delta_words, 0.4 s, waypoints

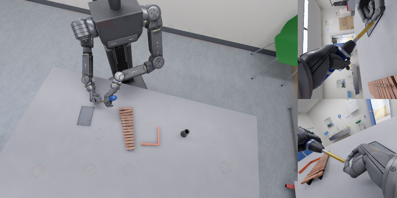R -301 1083 438, 83 34 -43, -42 -11 -90, 0, tips 14 35 90, 16 46 91, 6 37 55, -8 35 49, -18 34 45. L -208 1001 382, 22 52 -83, 86 29 41, 0, tips 14 -47 101, 18 -60 104, 4 -33 103, -10 -49 102, -23 -47 90. Base. Camera 1137, 5 92 40, 100 -5 0

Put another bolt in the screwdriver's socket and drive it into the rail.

R right 0t501503498i501497498m500500501r500500500l500500501 L right 3 up 1 away 2 tipaway 4 ccw 4 tipright 1t498488494i500503500m500504498l500500500 B500500500
